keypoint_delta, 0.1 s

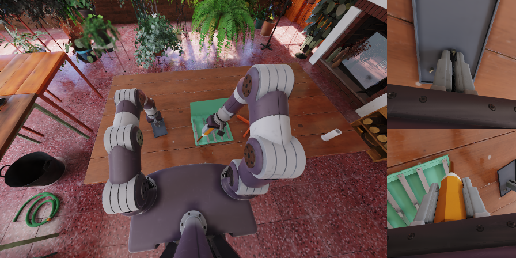R 80 659 362, -40 92 -4, -91 -40 -10, 35. L -266 814 503, 0 100 -1, -96 0 -27, 8. Base. Camera 1590, 0 87 50, 100 0 0

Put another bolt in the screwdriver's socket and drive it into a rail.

R489471505467489497489488499 L500501502495500498504500501 B500500500
